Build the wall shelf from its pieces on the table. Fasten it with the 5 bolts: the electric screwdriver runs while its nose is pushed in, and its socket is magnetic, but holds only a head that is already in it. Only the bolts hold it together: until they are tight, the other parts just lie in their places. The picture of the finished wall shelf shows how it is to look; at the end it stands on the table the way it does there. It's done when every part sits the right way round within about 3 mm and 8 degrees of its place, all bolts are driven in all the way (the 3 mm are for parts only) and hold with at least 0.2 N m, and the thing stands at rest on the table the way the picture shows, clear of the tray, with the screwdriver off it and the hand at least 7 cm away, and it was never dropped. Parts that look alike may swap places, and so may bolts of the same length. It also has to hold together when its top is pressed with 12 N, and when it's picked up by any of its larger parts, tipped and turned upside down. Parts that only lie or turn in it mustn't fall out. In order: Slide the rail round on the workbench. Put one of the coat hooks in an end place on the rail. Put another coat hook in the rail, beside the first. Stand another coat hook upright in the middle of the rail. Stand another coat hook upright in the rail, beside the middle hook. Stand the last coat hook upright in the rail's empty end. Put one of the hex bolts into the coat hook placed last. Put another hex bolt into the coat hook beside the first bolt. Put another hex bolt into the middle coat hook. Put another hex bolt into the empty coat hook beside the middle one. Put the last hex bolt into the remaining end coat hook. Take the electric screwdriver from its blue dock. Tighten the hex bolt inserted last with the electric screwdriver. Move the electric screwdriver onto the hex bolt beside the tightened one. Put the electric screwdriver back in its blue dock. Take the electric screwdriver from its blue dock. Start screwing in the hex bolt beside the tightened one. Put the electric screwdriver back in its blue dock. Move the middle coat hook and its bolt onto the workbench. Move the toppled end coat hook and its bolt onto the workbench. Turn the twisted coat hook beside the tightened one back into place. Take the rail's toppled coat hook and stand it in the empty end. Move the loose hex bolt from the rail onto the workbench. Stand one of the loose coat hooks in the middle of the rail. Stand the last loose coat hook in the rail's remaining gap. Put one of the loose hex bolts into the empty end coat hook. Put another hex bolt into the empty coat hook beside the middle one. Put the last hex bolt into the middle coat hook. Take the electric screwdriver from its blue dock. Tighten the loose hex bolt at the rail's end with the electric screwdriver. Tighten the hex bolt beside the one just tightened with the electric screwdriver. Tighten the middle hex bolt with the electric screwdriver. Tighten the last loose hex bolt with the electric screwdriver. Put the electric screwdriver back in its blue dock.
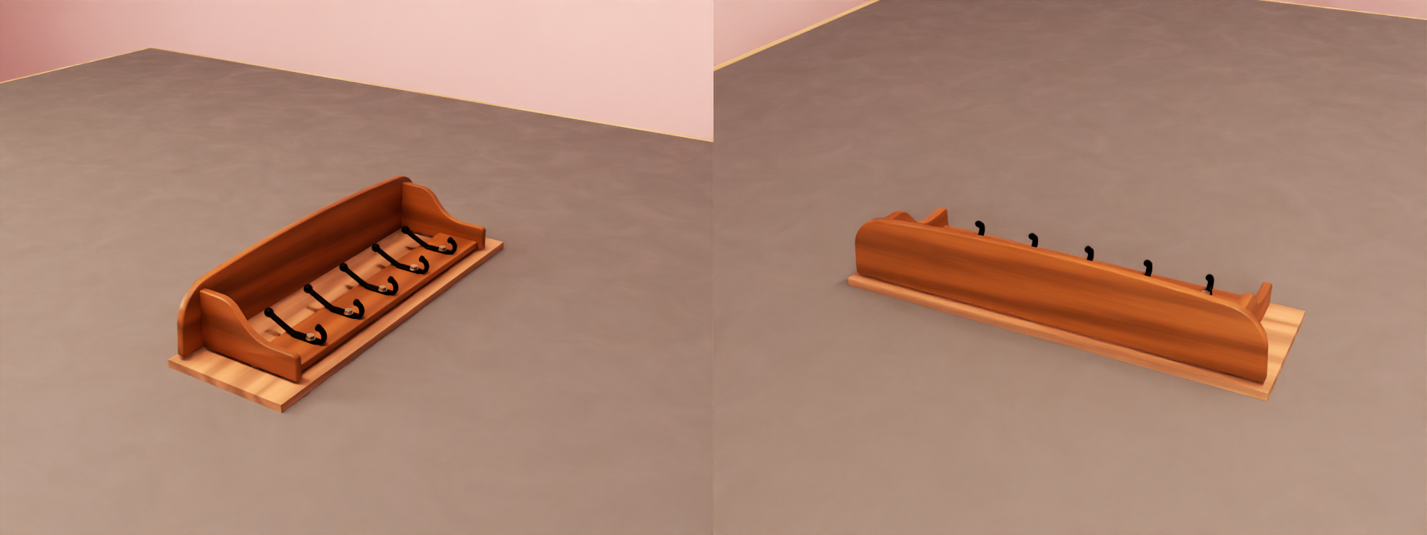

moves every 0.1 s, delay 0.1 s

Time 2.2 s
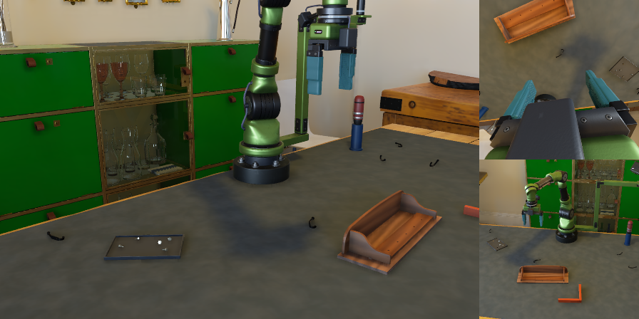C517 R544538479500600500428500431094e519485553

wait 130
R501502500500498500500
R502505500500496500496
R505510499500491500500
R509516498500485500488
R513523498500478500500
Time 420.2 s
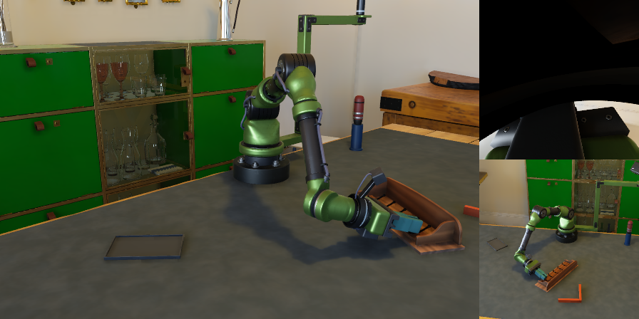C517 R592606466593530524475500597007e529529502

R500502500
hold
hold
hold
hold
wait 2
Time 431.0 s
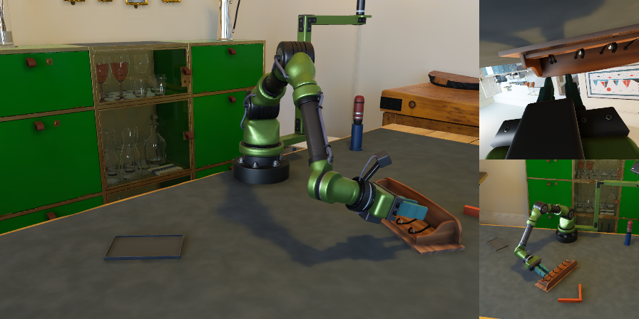C517 R592597468590534526472500596024e528522505

R511473521496489513500
R512474524495487517500
R513475524493485519500
R512477522490483519503
R511479519487482520500
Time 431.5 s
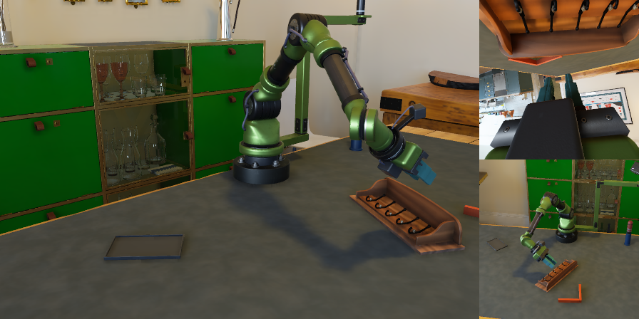C517 R599582480568562540450499586024e536508519

R511481516484482520506
R512483510481482518500
R513484504478482517505
R517484498475481515500
R523485495473480511504
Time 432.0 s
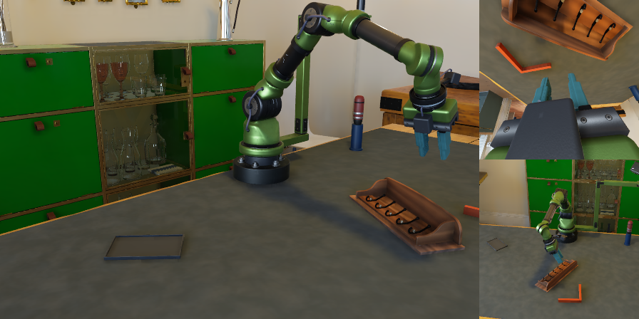C517 R604573486531590531425503567035e546502532

R529486494471479507500
R534486494471479504504
R540487497473479500500
R543489501475479497503
R545490506477479495500
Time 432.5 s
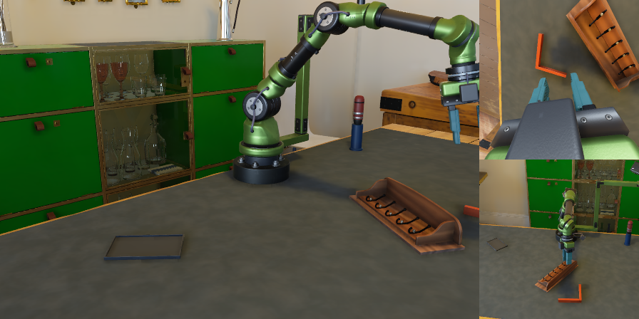C517 R624565484518597483405521521046e555501544

R545491511479480493503
R544492517482480491500
R543493523485480491500
R539493527487481491500
R536493531489481491505
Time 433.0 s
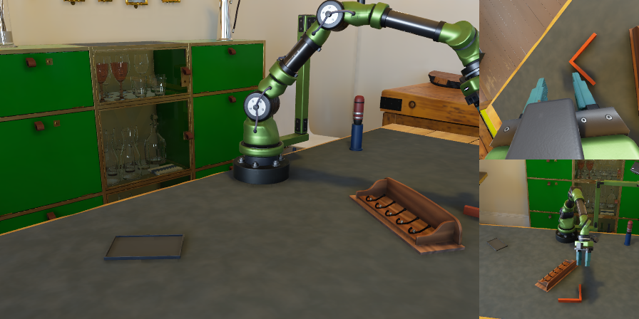C517 R648560494543582462410535474048e557499552

R533492534491482492500
R530490537492482492500
R526489539493482492500
R523490542493482493504
R520491544494482494500
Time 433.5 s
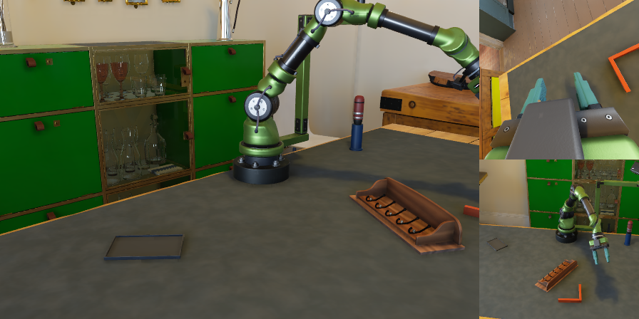C517 R665554514567568469432540439058e556497557

R517490545495482494500
R514491545496482495500
R511491547497482496504
R507491548497482496500
R504492548497482496500
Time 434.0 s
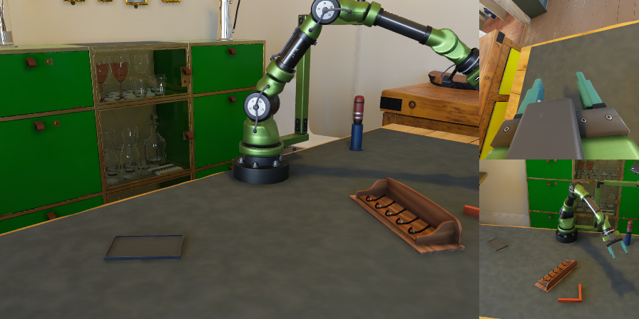C517 R673549540581558490461539417061e552495557

R501494548497482497500
R497495548497483498504
R494496548497483498500
R491497548497482499500
R488497548497482500500
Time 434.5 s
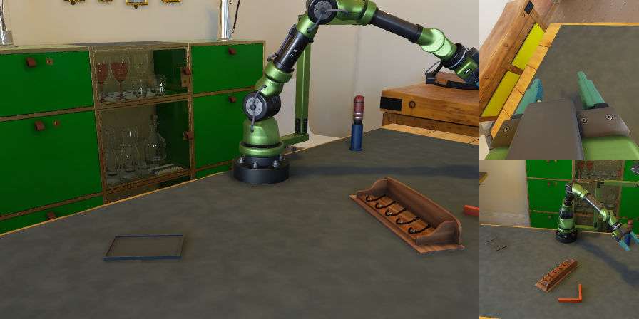C517 R671546567583554514493535407065e549494553

R486498548497483500500
R483499546497483500500
R479500544496483501505
R476500542496483502500
R474500541496483502500
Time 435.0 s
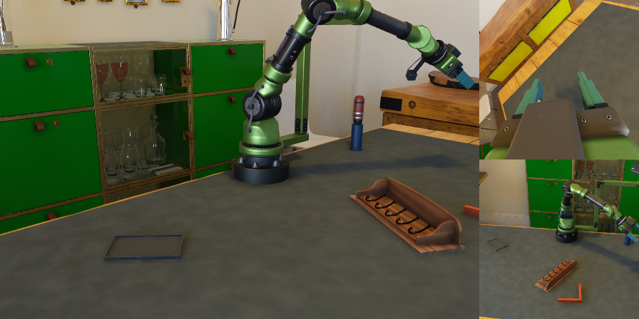C517 R661545593574557537524528407065e546494549

R471502540495483502500
R469503538494483503497
R466505536494483504500
R464506534493483504500
R462506531492483504507e495497501
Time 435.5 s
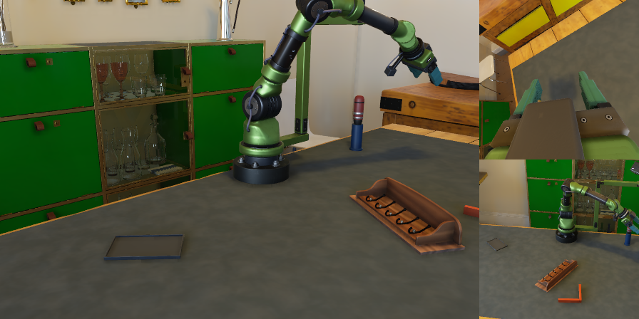C517 R643547614556565551552521417067e543492549

R460507528491483504500
R459509524490484504500
R457511521490484504500
R456513517489485504500
R456515513487485504500
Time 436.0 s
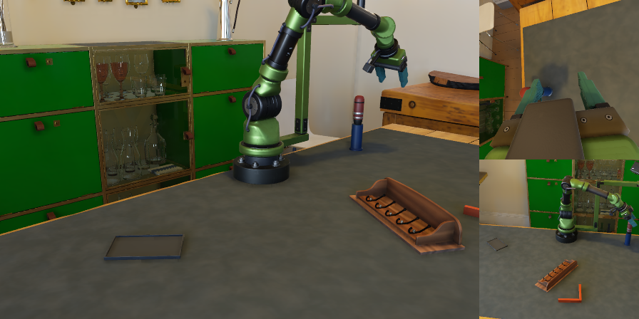C517 R620552627535578552575511434067e539490552

R458517511486486504500
R461520509487487504500
R468522509489489503500
R477523510491491502500
R486523513493493501500
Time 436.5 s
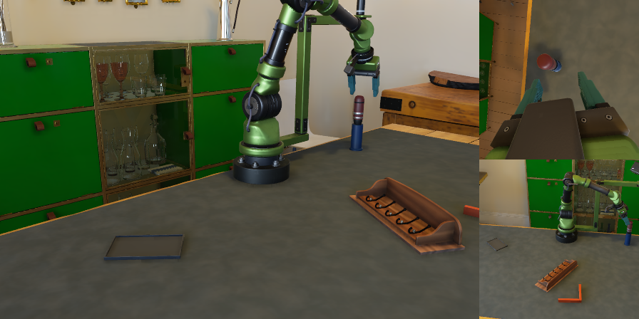C517 R599563633519590538588502453067e534486559

R494523516495496501500
R501521517498498501500
R506519518
R507516516500500500500
R506513512
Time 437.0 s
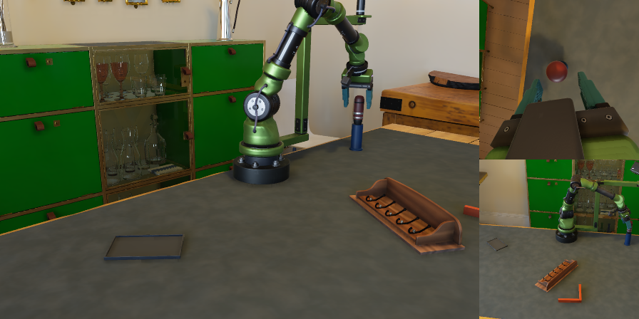C517 R598575642515593534591500458067e545490564

R504509508
R503505505
R502503502
hold
hold
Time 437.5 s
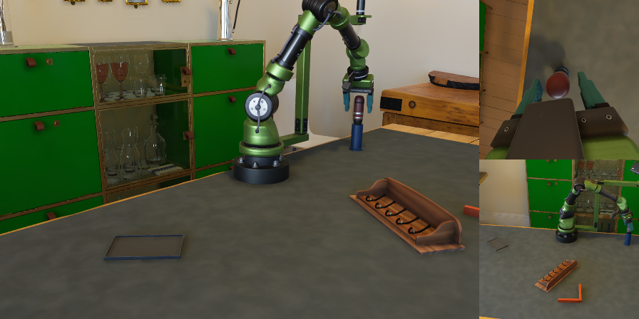C517 R599578645516593534591500458067e550492567

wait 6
R500500500500500500491
R502502503
R503506506500500500485
R503507506
R503507505500500500460
R502505504500500500460
